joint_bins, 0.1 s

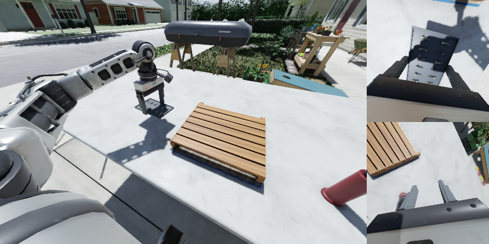R joints 104 60 -65 103 -87 88 -31, 490 -245 301, 56 26 -79, 82 -30 49, 52. L joints 74 61 -60 90 -98 106 -70, 463 371 85, 0 0 -100, -100 10 0, 96. Torso joints 259. Base. Head 28 40. Camera 116 40 382, 67 36 -64, 47 -88 0

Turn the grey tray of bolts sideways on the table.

126 130 127 131 127 125 129 121 128 128 130 128 128 129 128 199 132 128 128 128 128 128
